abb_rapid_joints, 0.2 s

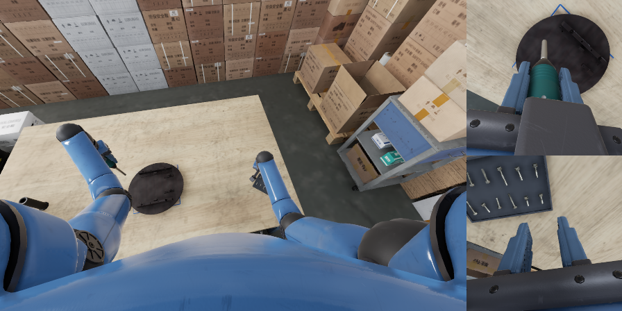R joints -10 9 70 -8 -70 42, 514 -171 82, 18 -11 -98, 50 86 0, 35. L joints 40 31 72 0 -103 -1, 489 563 264, 1 0 -100, 64 -77 1, 37. Torso joints 844. Base. Camera 97 1 993, 50 -1 -87, -2 -100 0
T_ROB_R: MoveAbsJ [-9.7,9.1,70.3,-8.4,-70.4,42.2], vmax, fine, tool0;
T_ROB_R: g_MoveTo 34.5;
T_ROB_L: MoveAbsJ [40.2,30.6,72.2,0.2,-102.8,-0.7], vmax, fine, tool0;
T_ROB_L: g_MoveTo 36.6;
Set_torso [843.6];
Set_base [0.0,0.0,0.0];

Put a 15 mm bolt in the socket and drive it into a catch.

T_ROB_R: MoveAbsJ [-9.6,9.0,70.4,-8.3,-70.4,42.0], vmax, fine, tool0;
T_ROB_L: MoveAbsJ [40.1,30.4,72.9,0.2,-103.2,-0.6], vmax, fine, tool0;
T_ROB_L: g_MoveTo 26.6;
Set_base [0.0,0.2,0.0];
